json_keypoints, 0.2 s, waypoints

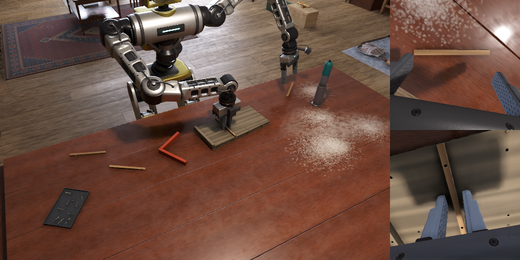R 372 126 32, 0 1 -100, -13 99 1, 22. L 225 574 80, 19 9 -98, 44 -90 0, 110. Base. Camera 1241 -427 880, -69 32 -65, 43 90 -1
{"right": {"points": [372.2, 124.4, 152.2, 374.4, 104.8, 32.0, 369.1, 146.6, 32.5]}, "left": {"points": [202.9, 562.4, 197.1, 254.0, 515.5, 79.6, 196.4, 632.0, 79.9]}, "base": [0.0, 0.0, 0.000]}

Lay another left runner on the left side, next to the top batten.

{"right": {"points": [372.2, 124.3, 155.3, 374.4, 104.8, 35.0, 369.1, 146.6, 35.5]}, "left": {"points": [202.9, 562.4, 197.0, 254.1, 515.5, 79.5, 196.4, 632.1, 79.8]}, "base": [-0.2, 0.0, 0.000]}
